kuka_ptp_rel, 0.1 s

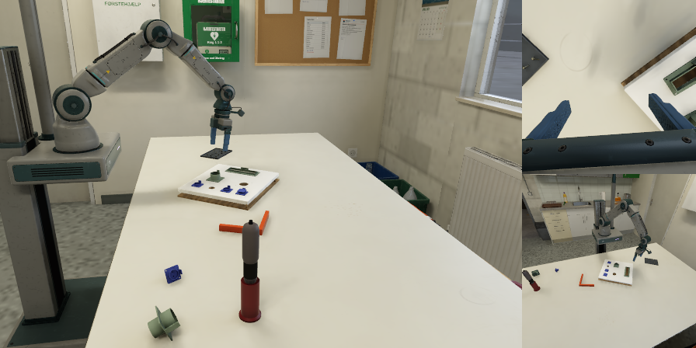R joints -19 48 1 88 -1 52 -1, 576 183 106, -13 -5 -99, 37 -93 0, 110. Torso joints 538. Base. Camera 452 -1444 569, 18 92 -34, 98 -18 2

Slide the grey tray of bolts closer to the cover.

PTP_REL {A1 -1.74, A2 0.92, A3 0.67, A4 -1.42, A5 -1.00, A6 -0.31, A7 -0.70}
